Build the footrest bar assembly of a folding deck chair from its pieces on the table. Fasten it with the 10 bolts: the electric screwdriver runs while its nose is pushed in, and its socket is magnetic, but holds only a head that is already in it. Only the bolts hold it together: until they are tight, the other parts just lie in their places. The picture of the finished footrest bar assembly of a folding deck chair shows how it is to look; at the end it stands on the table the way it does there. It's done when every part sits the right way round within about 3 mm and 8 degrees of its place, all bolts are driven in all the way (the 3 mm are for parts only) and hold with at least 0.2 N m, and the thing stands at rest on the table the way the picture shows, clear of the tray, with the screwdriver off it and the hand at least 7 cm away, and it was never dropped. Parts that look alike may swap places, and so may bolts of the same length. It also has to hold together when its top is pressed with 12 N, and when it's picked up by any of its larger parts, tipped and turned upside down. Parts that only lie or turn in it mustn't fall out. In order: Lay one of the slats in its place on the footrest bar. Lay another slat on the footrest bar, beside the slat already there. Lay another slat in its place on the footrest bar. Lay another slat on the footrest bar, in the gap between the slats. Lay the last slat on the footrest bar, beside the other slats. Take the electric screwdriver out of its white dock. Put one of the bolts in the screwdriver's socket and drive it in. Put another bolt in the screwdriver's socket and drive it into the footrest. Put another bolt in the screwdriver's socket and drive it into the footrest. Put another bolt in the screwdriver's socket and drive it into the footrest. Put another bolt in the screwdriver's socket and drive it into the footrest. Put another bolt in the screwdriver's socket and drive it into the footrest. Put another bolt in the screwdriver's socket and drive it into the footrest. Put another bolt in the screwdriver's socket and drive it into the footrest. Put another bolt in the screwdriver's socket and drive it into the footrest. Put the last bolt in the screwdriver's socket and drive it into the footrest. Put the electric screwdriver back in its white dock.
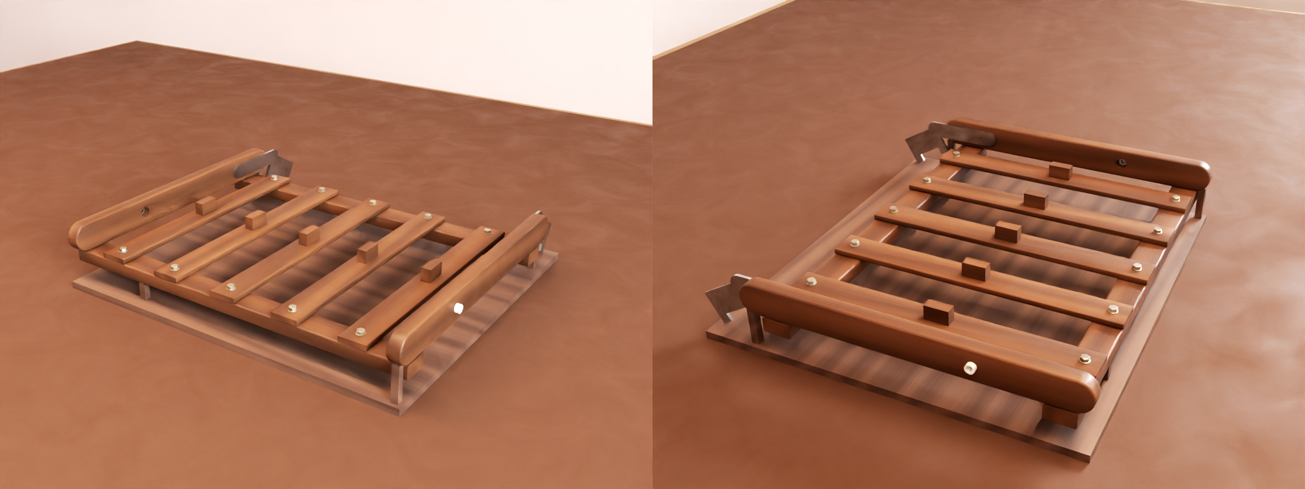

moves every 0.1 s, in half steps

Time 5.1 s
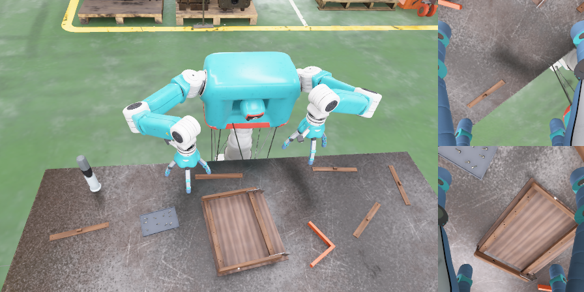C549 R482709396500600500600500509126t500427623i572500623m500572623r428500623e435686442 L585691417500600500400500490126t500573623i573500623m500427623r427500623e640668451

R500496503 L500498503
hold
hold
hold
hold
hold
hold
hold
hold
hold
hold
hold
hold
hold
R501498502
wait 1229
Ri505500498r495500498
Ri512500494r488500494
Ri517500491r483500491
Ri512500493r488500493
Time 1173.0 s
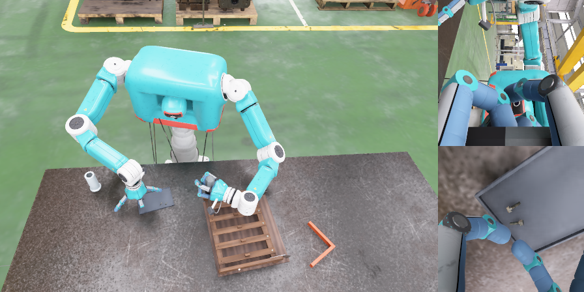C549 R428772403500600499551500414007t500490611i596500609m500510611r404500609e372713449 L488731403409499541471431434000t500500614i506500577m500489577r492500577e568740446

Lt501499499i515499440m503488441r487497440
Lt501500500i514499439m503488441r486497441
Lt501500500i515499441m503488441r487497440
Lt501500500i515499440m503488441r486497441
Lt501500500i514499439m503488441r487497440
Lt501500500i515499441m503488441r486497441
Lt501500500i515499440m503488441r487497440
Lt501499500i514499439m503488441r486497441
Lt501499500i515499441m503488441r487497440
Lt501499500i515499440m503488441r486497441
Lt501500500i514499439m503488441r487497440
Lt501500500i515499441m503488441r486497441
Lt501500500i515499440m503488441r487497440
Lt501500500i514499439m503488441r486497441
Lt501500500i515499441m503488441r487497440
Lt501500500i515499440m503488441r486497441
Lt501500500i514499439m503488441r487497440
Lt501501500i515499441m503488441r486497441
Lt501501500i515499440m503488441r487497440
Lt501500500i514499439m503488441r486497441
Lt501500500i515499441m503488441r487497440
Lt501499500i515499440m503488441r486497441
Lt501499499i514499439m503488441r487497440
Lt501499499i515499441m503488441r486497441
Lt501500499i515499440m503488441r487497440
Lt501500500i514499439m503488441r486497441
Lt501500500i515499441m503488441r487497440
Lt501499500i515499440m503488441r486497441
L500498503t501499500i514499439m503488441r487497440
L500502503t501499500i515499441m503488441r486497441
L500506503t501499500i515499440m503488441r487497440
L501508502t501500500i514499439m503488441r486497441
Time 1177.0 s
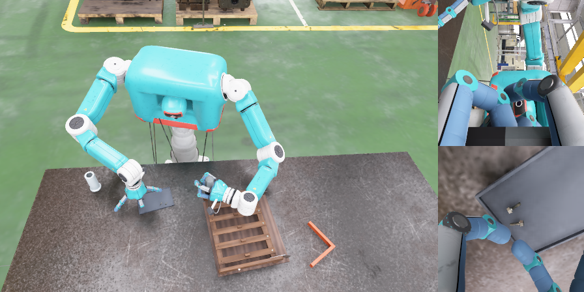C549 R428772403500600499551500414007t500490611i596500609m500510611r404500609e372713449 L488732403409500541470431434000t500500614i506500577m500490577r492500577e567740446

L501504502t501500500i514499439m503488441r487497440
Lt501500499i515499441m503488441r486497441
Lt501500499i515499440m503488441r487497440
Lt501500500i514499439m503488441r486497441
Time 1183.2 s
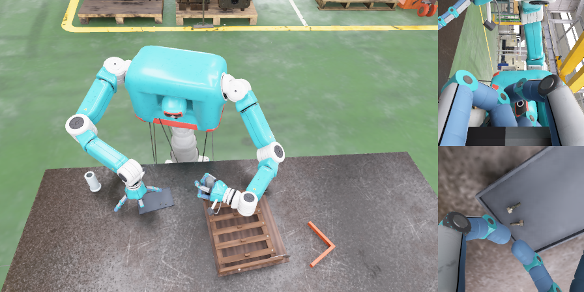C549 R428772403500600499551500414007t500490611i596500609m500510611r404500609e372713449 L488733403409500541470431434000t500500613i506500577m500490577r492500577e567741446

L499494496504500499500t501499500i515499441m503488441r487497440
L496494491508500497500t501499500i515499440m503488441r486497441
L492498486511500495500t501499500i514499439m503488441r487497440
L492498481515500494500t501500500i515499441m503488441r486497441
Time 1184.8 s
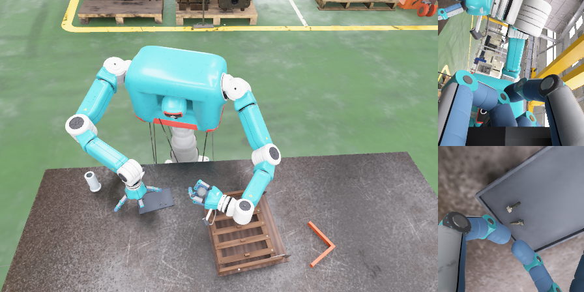C549 R428772403500600499551500414007t500490611i596500609m500510611r404500609e372713449 L483727392409499541463460416000t500500613i506500577m500489577r492500577e560733436

Lt501499500i515499440m503488441r487497440
R500498503 Lt501499500i514499439m503488441r486497441
Lt501499499i515499441m503488441r487497440
Lt501499500i515499440m503488441r486497441
Lt501499500i514499439m503488441r487497440
Lt501500500i515499441m503488441r486497441
Lt501500500i515499440m503488441r487497440
Lt501500500i514499439m503488441r486497441
Lt501500500i515499441m503488441r487497440
Lt501500500i515499440m503488441r486497441
Lt501500500i514499439m503488441r487497440
Lt501500500i515499441m503488441r486497441
Lt501500500i515499440m503488441r487497440
Lt501500500i514499439m503488441r486497441
Lt501500500i515499441m503488441r487497440
Lt501500500i515499440m503488441r486497441
Lt501500499i514499439m503488441r487497440
Lt501499499i515499441m503488441r486497441
Lt501499500i515499440m503488441r487497440
Lt501499500i514499439m503488441r486497441
Lt501500500i515499441m503488441r487497440
Lt501500500i515499440m503488441r486497441
Lt501500500i514499439m503488441r487497440
Lt501500500i515499441m503488441r486497441
Lt501500500i515499440m503488441r487497440
Lt501499500i514499439m503488441r486497441
Lt501499500i515499441m503488441r487497440
Lt501499499i515499440m503488441r486497441
Lt501500499i514499439m503488441r487497440
Lt501500500i515499441m503488441r486497441
Lt501500500i515499440m503488441r487497440
Lt501500500i514499439m503488441r486497441
Lt501500500i515499441m503488441r487497440
Lt501500500i515499440m503488441r486497441
Lt501500500i514499439m503488441r487497440
Lt501500500i515499441m503488441r486497441
Lt501499500i515499440m503488441r487497440
Lt501499500i514499439m503488441r486497441
Lt501499500i515499441m503488441r487497440
Lt501500500i515499440m503488441r486497441
Lt501500500i514499439m503488441r487497440
Lt501500500i515499441m503488441r486497441
Lt501500500i515499440m503488441r487497440
Lt501500500i514499439m503488441r486497441
Lt501500500i515499441m503488441r487497440
Lt501500500i515499440m503488441r486497441
Lt501500500i514499439m503488441r487497440
Lt501500500i515499441m503488441r486497441
Lt501500500i515499440m503488441r487497440
Lt501500500i514499439m503488441r486497441
Lt501500500i515499441m503488441r487497440
Lt501500499i515499440m503488441r486497441
Lt501500499i514499439m503488441r487497440
Lt501500500i515499441m503488441r486497441
Lt501499500i515499440m503488441r487497440
Lt501499500i514499439m503488441r486497441
Lt501499499i515499441m503488441r487497440
Lt501499499i515499440m503488441r486497441
Lt501499500i514499439m503488441r487497440
Lt501500500i515499441m503488441r486497441
Lt501500500i515499440m503488441r487497440
Lt501500500i514499439m503488441r486497441
Lt501500500i515499441m503488441r487497440
Lt501500500i515499440m503488441r486497441
Lt501500500i514499439m503488441r487497440
Lt501500500i515499441m503488441r486497441
Lt501499500i515499440m503488441r487497440
Lt501499500i514499439m503488441r486497441
Lt501499500i515499441m503488441r487497440
Lt501500500i515499440m503488441r486497441
Lt501500499i514499439m503488441r487497440
Lt501500500i515499441m503488441r486497441
Lt501500500i515499440m503488441r487497440
Lt501500500i514499439m503488441r486497441
Lt501500500i515499441m503488441r487497440
Lt501500500i515499440m503488441r486497441
Lt501500500i514499439m503488441r487497440
Lt501500500i515499441m503488441r486497441
Lt501500500i515499440m503488441r487497440
Lt501499500i514499439m503488441r486497441
Lt501499500i515499441m503488441r487497440
Lt501499499i515499440m503488441r486497441
Lt501500499i514499439m503488441r487497440
Lt501500500i515499441m503488441r486497441
Lt501500500i515499440m503488441r487497440
Lt501500500i514499439m503488441r486497441
Lt501500500i515499441m503488441r487497440
Lt501500500i515499440m503488441r486497441
Lt501499500i514499439m503488441r487497440
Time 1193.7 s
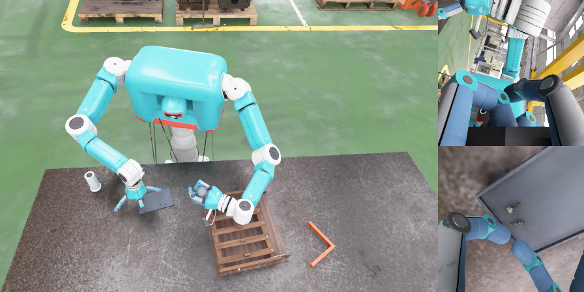C549 R428772403500600499551500414007t500490611i596500609m500510611r404500609e372713449 L483727392409499541463460416000t500499614i506500577m500489577r492500577e560733436

Lt501499500i515499441m503488441r486497441
Lt501499500i515499440m503488441r487497440
Lt501500500i514499439m503488441r486497441
Lt501500500i515499441m503488441r487497440
Lt501500500i515499440m503488441r486497441
Lt501500500i514499439m503488441r487497440
Lt501500500i515499441m503488441r486497441
Lt501500500i515499440m503488441r487497440
Lt501500500i514499439m503488441r486497441
Lt501500500i515499441m503488441r487497440
Lt501500500i515499440m503488441r486497441
Lt501500500i514499439m503488441r487497440
Lt501500500i515499441m503488441r486497441
Lt501500500i515499440m503488441r487497440
Lt501500499i514499439m503488441r486497441
Lt501500499i515499441m503488441r487497440
Lt501500500i515499440m503488441r486497441
Lt501499500i514499439m503488441r487497440
Lt501499500i515499441m503488441r486497441
Lt501499499i515499440m503488441r487497440
Lt502499499i514499439m503488441r486497441
Lt502499500i515499441m503488441r487497440
Lt502500500i515499440m503488441r486497441
Lt502500500i514499439m503488441r487497440
Lt502500500i515499441m503488441r486497441
Lt502500500i515499440m503488441r487497440
Lt502500500i514499439m503488441r486497441
Lt502500500i515499441m503488441r487497440
Lt502499500i515499440m503488441r486497441
Lt502499500i514499439m503488441r487497440
Lt502499500i515499441m503488441r486497441
Lt502500500i515499440m503488441r487497440
Lt502500500i514499439m503488441r486497441
Lt502500500i515499441m503488441r487497440
Lt501500500i515499440m503488441r486497441
Lt501500500i514499439m503488441r487497440
Lt501500500i515499441m503488441r486497441
Lt501500500i515499440m503488441r487497440
Lt501500500i514499439m503488441r486497441
Lt501500500i515499441m503488441r487497440
Lt501500500i515499440m503488441r486497441
Lt501500500i514499439m503488441r487497440
Lt501500500i515499441m503488441r486497441
Lt501500500i515499440m503488441r487497440
Lt501500500i514499439m503488441r486497441
Lt501500500i515499441m503488441r487497440
Lt501500499i515499440m503488441r486497441
Lt501500499i514499439m503488441r487497440
Lt501500500i515499441m503488441r486497441
Lt501499500i515499440m503488441r487497440
Lt502499500i514499439m503488441r486497441
Lt502499499i515499441m503488441r487497440
Lt502499499i515499440m503488441r486497441
Lt502499500i514499439m503488441r487497440
Lt502500500i515499441m503488441r486497441
Lt502500500i515499440m503488441r487497440
Lt502500500i514499439m503488441r486497441
Lt502500500i515499441m503488441r487497440
Lt502500500i515499440m503488441r486497441
Lt502499500i514499439m503488441r487497440
Lt502499500i515499441m503488441r486497441
Lt502499500i515499440m503488441r487497440
Lt502500500i514499439m503488441r486497441
Lt502500500i515499441m503488441r487497440
Lt502500500i515499440m503488441r486497441
R501500502 Lt502500500i514499439m503488441r487497440
R502506503 Lt502500500i515499441m503488441r486497441
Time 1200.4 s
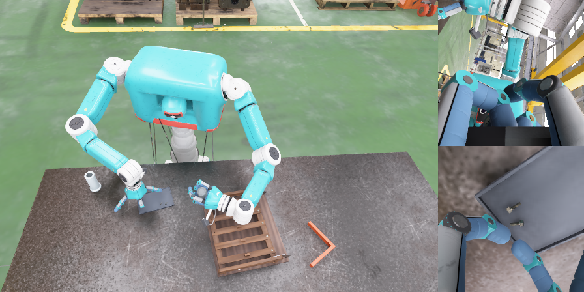C549 R428773403500600499551500414007t500490611i596500609m500510611r404500609e372713450 L483727392409499541463460416000t500500614i506500577m500489577r492500577e560733436

R503514505 Lt502500500i515499440m503488441r487497440
R503518505 Lt502500500i514499439m503488441r486497441
R504520502 Lt502500500i515499441m503488441r487497440
R502514503 Lt502500500i515499440m503488441r486497441
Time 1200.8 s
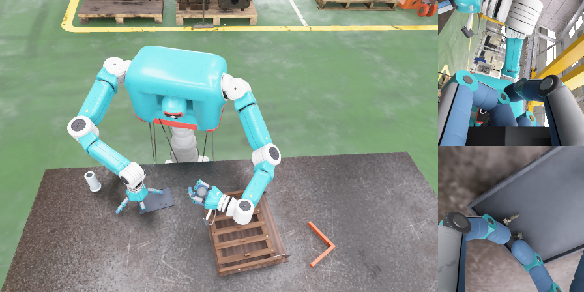C549 R429777403500600500551500414007t500490611i596500609m500510611r404500609e373715450 L483727392409499541463460416000t500500614i506500577m500489577r492500577e560733436

R502508503 Lt502500500i514499439m503488441r487497440
Re502496499 Lt502500500i515499441m503488441r486497441
R501502502 Lt502500500i515499440m503488441r487497440
Lt502500500i514499439m503488441r486497441
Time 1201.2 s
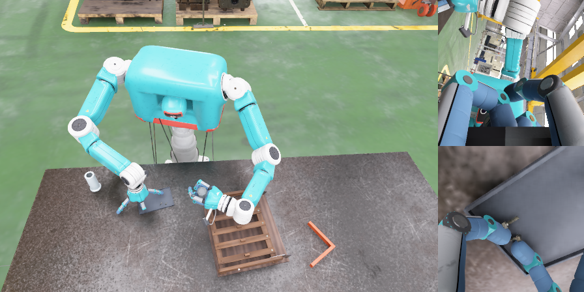C549 R429778403500600499551499414006t500490610i596500609m500510610r404500609e374715450 L483727392409499541463459416000t500500614i506500577m500489577r492500577e560733437

Rt500499501 Lt502500500i515499441m503488441r487497440
Rm500501501 Lt502500500i515499440m503488441r486497441
Lt502500499i514499439m503488441r487497440
Rm500502501 Lt502500499i515499441m503488441r486497441
Lt502500500i515499440m503488441r487497440
Rt500498502m500502502 Lt502499500i514499439m503488441r486497441
Lt502499500i515499441m503488441r486497440
Lt502499499i515499440m503488441r486497441
Rm500502502 Lt502499499i514499439m503488441r487497440
R500500503t500503501m500497501 Lt502499500i515499441m503488441r486497441
Rt500504501m500496501 Lt502500500i515499440m503488441r487497440
Rt500504500m500495500 Lt502500500i514499439m503488441r486497441
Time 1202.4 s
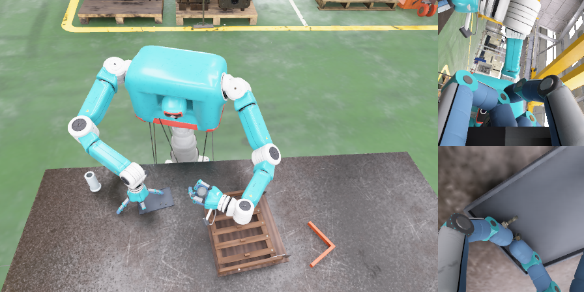C549 R429778403500600499551499414000t500493611i596500609m500507611r404500609e374715450 L483727392409499541463459416000t500500613i506500577m500489577r492500577e560733437

Rt500505500m500495500 Lt502500500i515499441m503488441r487497440
Rt500502499m500497498 Lt502500500i515499440m503488441r486497441
Rt500503497i497500502m500495496r503500503 Lt502499500i514499439m503488441r487497440
Ri496500504r505500504 Lt502499500i515499441m503488441r486497441
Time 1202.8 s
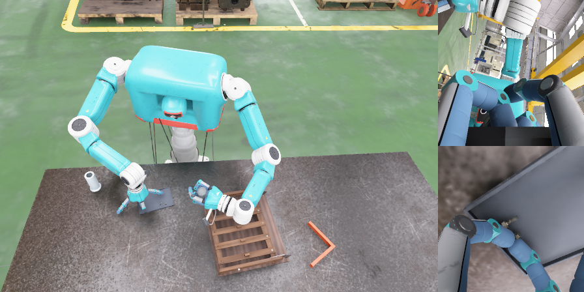C549 R429778403500600499551499414000t500495610i594500610m500506611r405500609e374715450 L483727392409499541463460416000t500500613i506500577m500489577r492500577e560733437

Rt500504498m500494496 Lt502499500i515499440m503488441r487497440
Ri496500503m500493496 Lt502500500i514499439m503488441r486497441
Rt500505498i497500502r504500503 Lt502500500i515499441m503488441r487497440
Rt500505497m500491495r504500503 Lt502500500i515499440m503488441r486497441
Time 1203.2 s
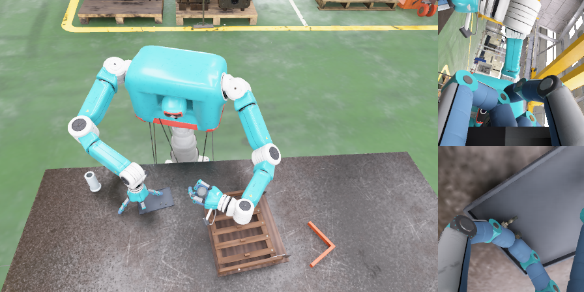C549 R429778403500600499551499414000t500495611i592500612m500506611r410500613e374715450 L483727392409499541463459416000t500500614i506500577m500489577r492500577e560733437

R498496501t500506496i498500501m500490493r505500503 Lt502500500i514499439m503488441r487497440
R498490501t500506495m500490492r504500503 Lt502500500i515499441m503488441r486497441
R498482501i498500501m500489491r504500503 Lt502500500i515499440m503488441r487497440
R500478503t500507494r503500502 Lt502500500i514499439m503488441r486497441
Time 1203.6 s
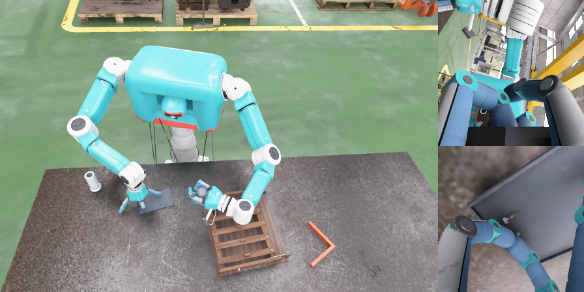C549 R429776403500600500551500414000t500495611i587500616m500505611r415500617e373714450 L483727392409499541463460416000t500500614i506500577m500489577r492500577e560733437

R500478503t500508494i501500499m500488490r503500502 Lt502500500i515499441m503488441r486497440
R500484503t500508493i502500499m500487489 Lt502500500i515499440m503488441r486497441
Ri502500499m500486488r503500501 Lt502500500i514499439m503488441r487497440
Rt500509492i502500499r503500501 Lt502500500i515499441m503488441r486497441
